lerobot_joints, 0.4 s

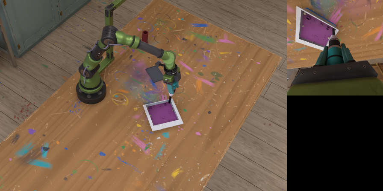R joints -7 19 24 101 -33 58 22, 415 187 168, 25 1 -97, -3 100 0, 40. Camera 841 -889 1657, -29 51 -81, 83 56 6
{"j1.pos": -7.0, "j2.pos": 18.6, "j3.pos": 24.2, "j4.pos": 101.5, "j5.pos": -33.5, "j6.pos": 57.7, "j7.pos": 22.3, "grip.pos": 43}

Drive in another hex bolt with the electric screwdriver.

{"j1.pos": -6.7, "j2.pos": 17.9, "j3.pos": 24.4, "j4.pos": 100.6, "j5.pos": -33.2, "j6.pos": 59.7, "j7.pos": 20.7, "grip.pos": 33}
